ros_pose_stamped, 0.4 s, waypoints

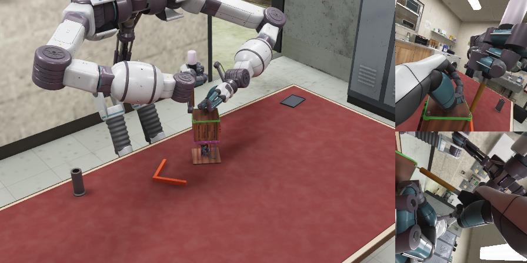R 476 60 348, 0 100 -4, -100 0 -2, 0, tips 48 80 126, 30 50 82, 8 49 82. L 533 -38 228, -18 -87 -46, -84 37 -39, 0, tips 24 -52 133, 28 -64 135, 9 -54 85. Base. Camera 1909 -1137 1180, -67 53 -51, 63 78 -2
right_pose: {position: {x: 0.4763, y: 0.0604, z: 0.3484}, orientation: {x: -0.516, y: 0.502, z: 0.485, w: 0.495}}
right_gripper: {position: 0.0000}
right_thumb: {thumb_x: 0.0480, thumb_y: 0.0800, thumb_z: 0.1257}
right_index: {index_x: 0.0296, index_y: 0.0496, index_z: 0.0825}
right_middle: {middle_x: 0.0075, middle_y: 0.0486, middle_z: 0.0821}
left_pose: {position: {x: 0.5330, y: -0.0385, z: 0.2280}, orientation: {x: 0.380, y: -0.764, z: 0.411, w: 0.320}}
left_gripper: {position: 0.0000}
left_thumb: {thumb_x: 0.0236, thumb_y: -0.0515, thumb_z: 0.1332}
left_index: {index_x: 0.0285, index_y: -0.0636, index_z: 0.1347}
left_middle: {middle_x: 0.0089, middle_y: -0.0544, middle_z: 0.0849}
base: {forward: 0.0000, left: 0.0000, turn_left: 0.000}

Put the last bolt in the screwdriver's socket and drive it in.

right_pose: {position: {x: 0.4765, y: 0.0600, z: 0.3468}, orientation: {x: -0.519, y: 0.504, z: 0.483, w: 0.493}}
right_thumb: {thumb_x: 0.0438, thumb_y: 0.0940, thumb_z: 0.1148}
right_index: {index_x: 0.0309, index_y: 0.0545, index_z: 0.0694}
right_middle: {middle_x: 0.0071, middle_y: 0.0566, middle_z: 0.0722}
left_pose: {position: {x: 0.5329, y: -0.0385, z: 0.2280}, orientation: {x: 0.379, y: -0.765, z: 0.411, w: 0.320}}
left_thumb: {thumb_x: 0.0254, thumb_y: -0.0585, thumb_z: 0.1292}
left_index: {index_x: 0.0293, index_y: -0.0585, index_z: 0.1317}
left_middle: {middle_x: 0.0089, middle_y: -0.0544, middle_z: 0.0848}
base: {forward: 0.0000, left: -0.0002, turn_left: 0.000}
